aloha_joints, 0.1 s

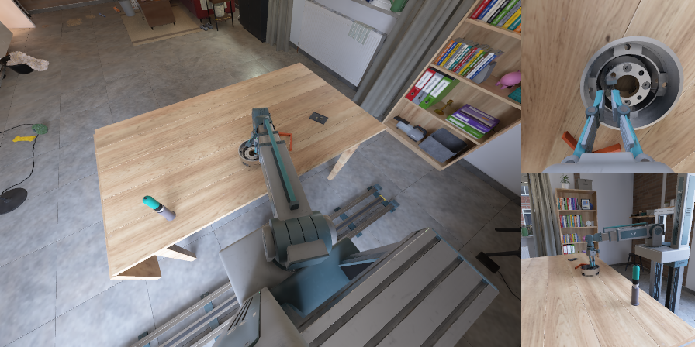R joints 19 84 46 42 4 -89 -138, 554 -160 80, -5 8 -100, 88 48 0, 11. Torso joints 630. Base. Camera 14 136 844, 45 -26 -85, -50 -87 0
[0.334, 1.473, 0.046, 0.042, 0.062, -1.546, -2.413, 0.11, 0.630, 0.000, 0.000, 0.000]

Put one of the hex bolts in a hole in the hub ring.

[0.334, 1.460, 0.046, 0.042, 0.062, -1.532, -2.414, 0.06, 0.630, 0.000, 0.000, 0.000]
